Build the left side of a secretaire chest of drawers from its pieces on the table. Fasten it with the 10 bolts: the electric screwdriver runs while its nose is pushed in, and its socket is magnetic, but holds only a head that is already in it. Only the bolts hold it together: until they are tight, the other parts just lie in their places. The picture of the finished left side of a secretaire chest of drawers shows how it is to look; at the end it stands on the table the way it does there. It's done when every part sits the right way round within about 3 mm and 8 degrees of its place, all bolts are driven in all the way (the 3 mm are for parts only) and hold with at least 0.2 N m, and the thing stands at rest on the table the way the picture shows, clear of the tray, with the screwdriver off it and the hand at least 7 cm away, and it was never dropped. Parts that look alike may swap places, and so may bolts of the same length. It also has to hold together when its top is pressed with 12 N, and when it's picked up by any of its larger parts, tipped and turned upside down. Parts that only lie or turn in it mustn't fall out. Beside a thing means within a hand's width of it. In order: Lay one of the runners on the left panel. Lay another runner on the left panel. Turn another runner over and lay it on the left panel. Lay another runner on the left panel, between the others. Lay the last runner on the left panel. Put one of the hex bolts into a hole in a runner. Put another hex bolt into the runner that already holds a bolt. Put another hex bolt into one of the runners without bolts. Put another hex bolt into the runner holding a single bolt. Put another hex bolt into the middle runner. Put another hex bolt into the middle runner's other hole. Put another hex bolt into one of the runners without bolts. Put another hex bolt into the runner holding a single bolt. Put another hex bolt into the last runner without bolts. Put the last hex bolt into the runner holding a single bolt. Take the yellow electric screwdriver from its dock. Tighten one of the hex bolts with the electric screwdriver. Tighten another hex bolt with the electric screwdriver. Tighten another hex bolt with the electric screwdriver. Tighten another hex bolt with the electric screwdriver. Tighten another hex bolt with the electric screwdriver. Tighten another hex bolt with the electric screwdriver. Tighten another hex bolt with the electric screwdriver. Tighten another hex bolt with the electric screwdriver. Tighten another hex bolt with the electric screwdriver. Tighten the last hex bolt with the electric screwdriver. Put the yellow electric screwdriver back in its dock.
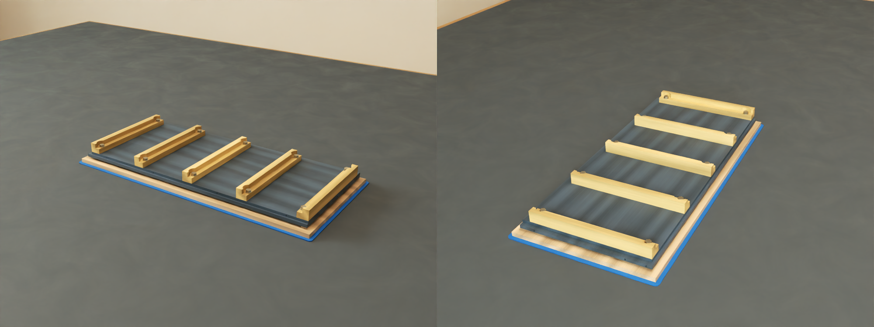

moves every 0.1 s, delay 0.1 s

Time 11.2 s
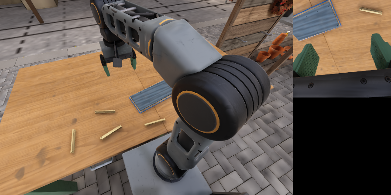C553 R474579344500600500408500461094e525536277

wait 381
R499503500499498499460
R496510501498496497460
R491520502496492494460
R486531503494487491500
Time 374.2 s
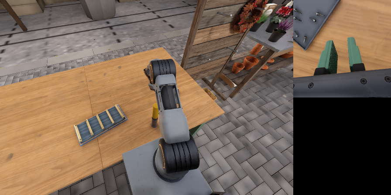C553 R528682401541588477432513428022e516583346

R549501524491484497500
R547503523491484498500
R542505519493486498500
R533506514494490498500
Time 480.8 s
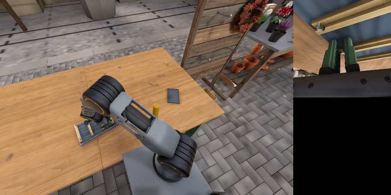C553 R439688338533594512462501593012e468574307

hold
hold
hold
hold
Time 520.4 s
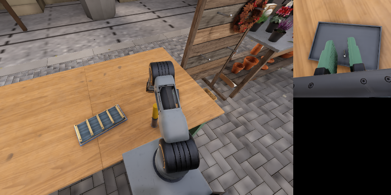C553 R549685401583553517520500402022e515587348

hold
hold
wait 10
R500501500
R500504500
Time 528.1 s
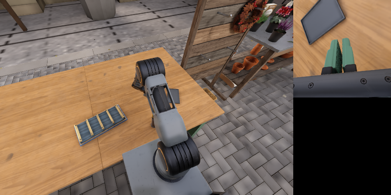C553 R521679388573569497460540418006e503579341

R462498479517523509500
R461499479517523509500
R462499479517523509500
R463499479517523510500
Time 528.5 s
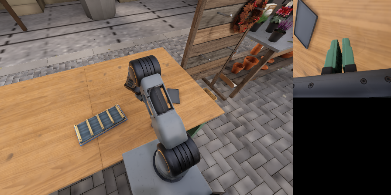C553 R505678379561579494431550448006e498573335

R463500479517523510500
R463500480517523510500
R463500480517523509500
R464501481516523509500
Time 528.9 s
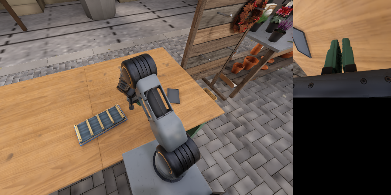C553 R489678370548588497413547487006e494568329

R464501480517523510500
R465501478517523510500
R467501478517522509500
R469502478516521509500
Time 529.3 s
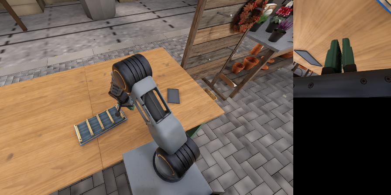C553 R474678361536593505410533528006e489564322

R470503480515521509500
R472504481515521508500
R475504483514519507500
R478505484512516507500
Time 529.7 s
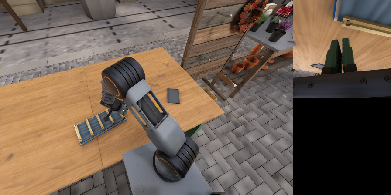C553 R462680353528594517421513559006e483562314

R484507488509512505500
R489510492506508503500
R495510496503504502500
R498509499
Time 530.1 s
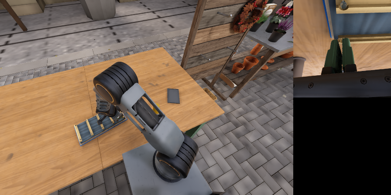C553 R455683348526594524430501572006e479564310

R500507500
R500504500
R500501500
hold
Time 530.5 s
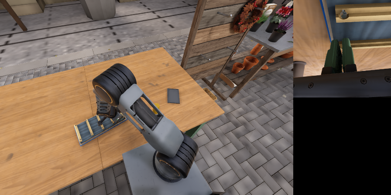C553 R455686348525594524431500572006e477565311

hold
hold
R500500500
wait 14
R500502500
R500503500
R500504500
R500503500
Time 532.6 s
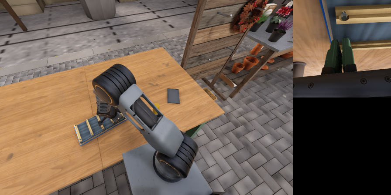C553 R455686348525594524431500572006e477566311

R500503500
R500503500
R500504500
hold
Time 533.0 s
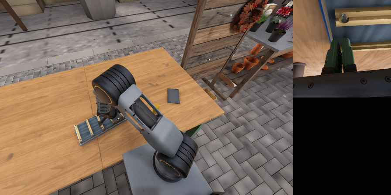C553 R455687348525594525431500572006e476567311

hold
hold
hold
hold
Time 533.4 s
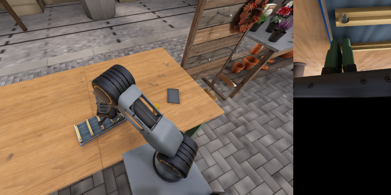C553 R455687348526593525431500572006e476567311

hold
hold
hold
hold
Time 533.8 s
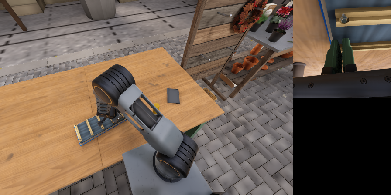C553 R455687348526593525431500572006e476567311

hold
R500503500
R500501500
R500499500
hold
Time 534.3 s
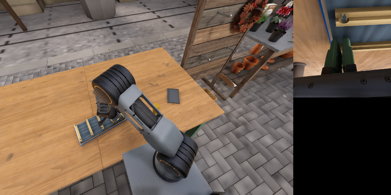C553 R455687348525594524431500572006e476567311

hold
hold
hold
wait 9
R500500499
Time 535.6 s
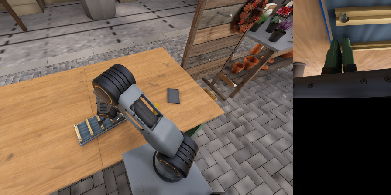C553 R455687348525594524431500572006e476566311

hold
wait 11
R500501500
R500502500
R500503500
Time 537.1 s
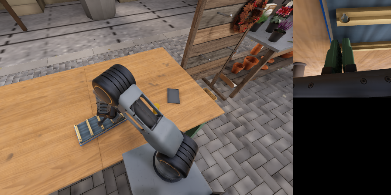C553 R455687347525594524431500572006e476566311

R500504500
hold
hold
hold
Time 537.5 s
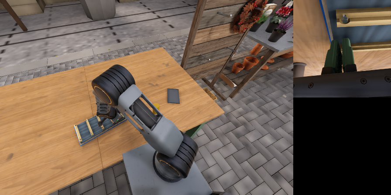C553 R455687348526593525431500572006e476567311

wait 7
R500503500
R500501500
R500499500
hold
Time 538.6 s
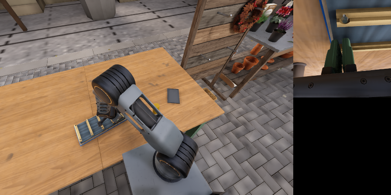C553 R455687347525594524431500572006e476566311

hold
hold
hold
hold
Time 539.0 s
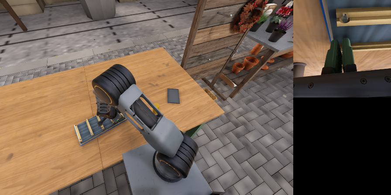C553 R455687347525594524431500572006e476566311

hold
hold
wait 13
R500500501
hold
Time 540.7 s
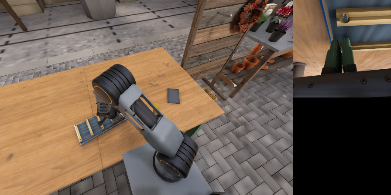C553 R455687347525594524431500572006e476566311

hold
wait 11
R500501500
R500503500
R500504500
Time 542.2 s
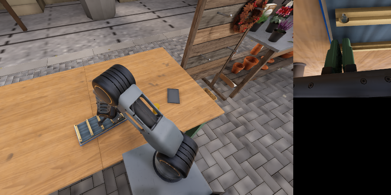C553 R455687348525594524431500572006e476566311

hold
hold
hold
hold
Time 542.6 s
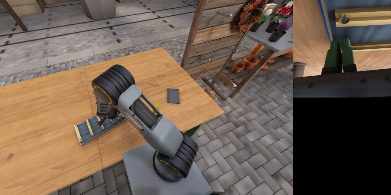C553 R455687348526593525431500572006e476567311

hold
hold
hold
hold
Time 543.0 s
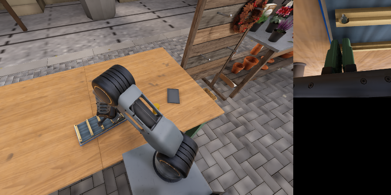C553 R455687348526593525431500572006e476567311

hold
hold
hold
R500503500
R500500500
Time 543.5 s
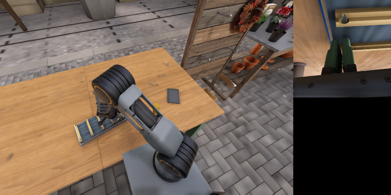C553 R455687348526593525431500572006e476567311

R500499500
hold
R500499500
hold
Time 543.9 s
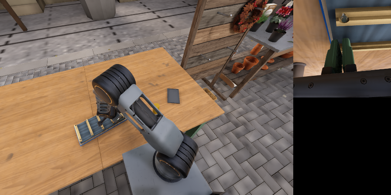C553 R455687348525594524431500572006e476566311

hold
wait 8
R500502500
R500503500
R500504501
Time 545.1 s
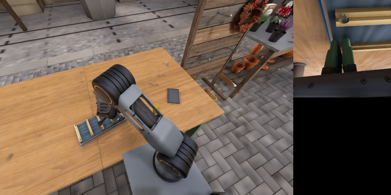C553 R455687348525594524431500572006e476566311

R500503501
hold
hold
hold
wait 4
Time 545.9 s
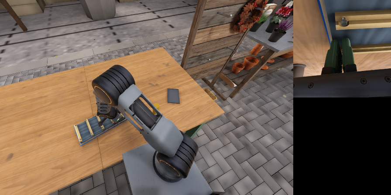C553 R455688348525594524431500572006e476567312

hold
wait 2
R500500500500500500515
R500500500500500500506
hold
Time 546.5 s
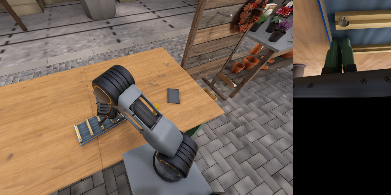C553 R455688348525594524431500572006e476567312

hold
hold
hold
hold
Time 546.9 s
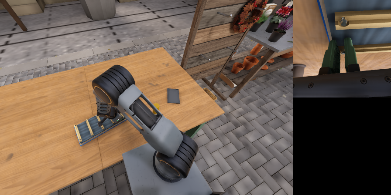C553 R455688348525594524431500572012e476567312

hold
hold
hold
hold
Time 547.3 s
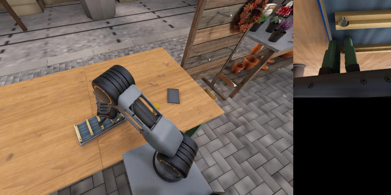C553 R455688348525594524431500572012e476567312

hold
hold
hold
hold
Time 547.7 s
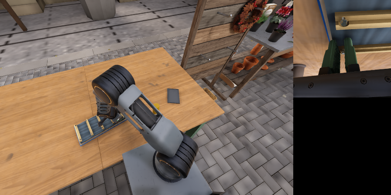C553 R455688348525594524431500572012e476567312

hold
hold
hold
hold
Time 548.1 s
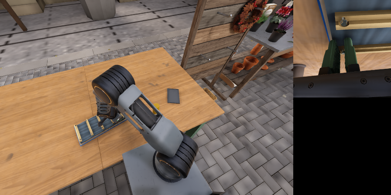C553 R455688348525594524431500572012e476567312

hold
hold
hold
hold
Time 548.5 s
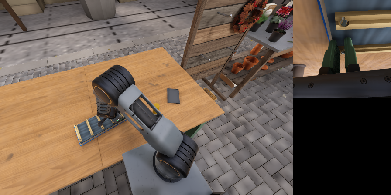C553 R455688348525594524431500572012e476567312

hold
hold
hold
hold
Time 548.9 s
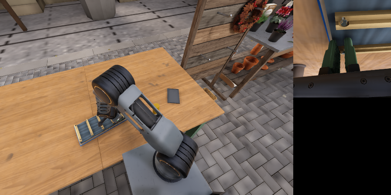C553 R455688348525594524431500572012e476567312

hold
hold
hold
hold
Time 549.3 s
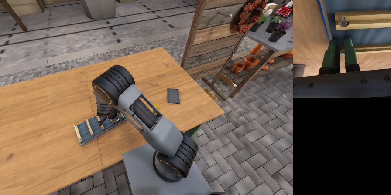C553 R455688348525594524431500572012e476567312

hold
hold
hold
hold
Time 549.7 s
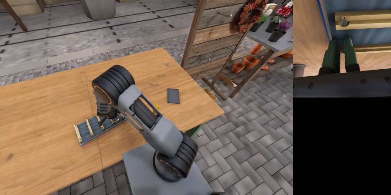C553 R455688348525594524431500572012e476567312

hold
hold
hold
hold
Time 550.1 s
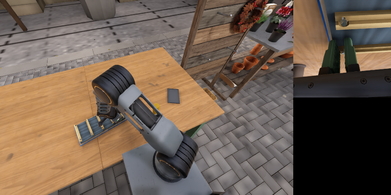C553 R455688348525594524431500572012e476567312

hold
hold
hold
hold
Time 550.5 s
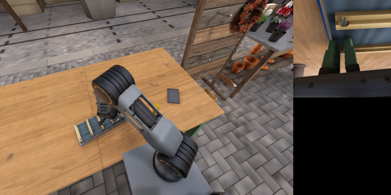C553 R455688348525594524431500572012e476567312

hold
hold
hold
hold
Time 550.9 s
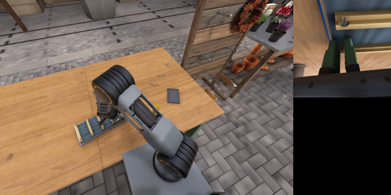C553 R455688348525594524431500572012e476567312

hold
hold
hold
R501496501
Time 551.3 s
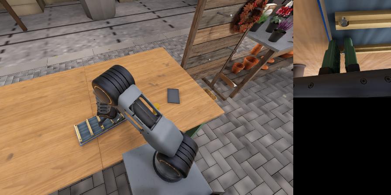C553 R455688348525594524431500572012e476567312

R502491501500500500540
R504481501499499500540
R507472501498498501540
R514463502496497503540
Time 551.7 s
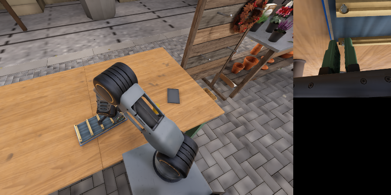C553 R456682348525594523430501571016e478564311

R522458503495496503540
R527457504494495504532
R529458504493495504500
R530458504493495504500
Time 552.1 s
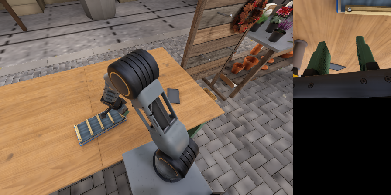C553 R465665349518597518425502567052e492551306

R531459502492494504500
R533459500492493505500
R535459498492493505500
R538461495491493506500
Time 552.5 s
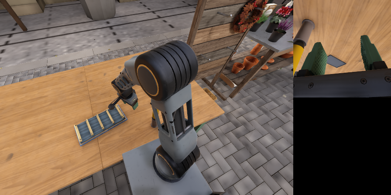C553 R479647350509599508419503559062e509541297

R539463492490493506500
R541467489489492506500
R542471485488491507500
R541478481488491507500
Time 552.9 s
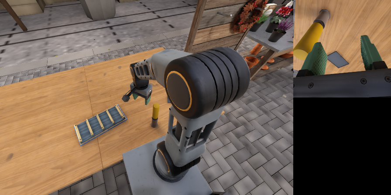C553 R496632346499600494413502549062e523537285

R539484480488491507500
R531491482490492505500
R522497487492494503500
R512500492495497501500
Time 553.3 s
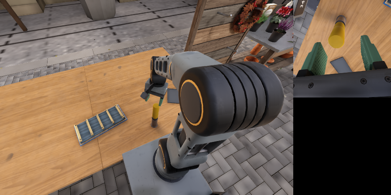C553 R510626338491597479407500538062e527536276

R505501497498499500500
hold
hold
hold
hold
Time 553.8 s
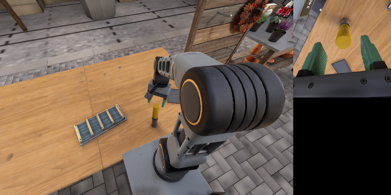C553 R512626337491597476407500536062e527536276

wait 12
R500502500500500500488
R500506500
R500512500
R500520500
